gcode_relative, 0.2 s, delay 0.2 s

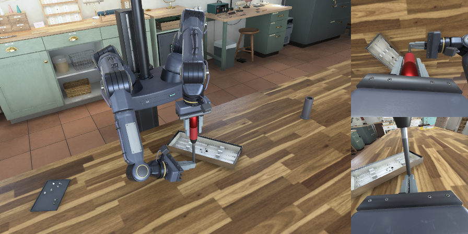R 588 -72 59, -1 95 -32, 100 1 0, 1. L 587 -60 216, -4 0 -100, -16 -99 0, 35. Base. Camera 1233 -435 742, -76 37 -53, 46 89 -6

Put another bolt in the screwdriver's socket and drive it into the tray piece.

T1 G91 G1 X0.0 Y0.0 Z0.0 A0.0 B0.0 C0.0 S10.2
T2 G91 G1 X0.0 Y0.0 Z0.0 A0.0 B0.0 C0.0 S25.0
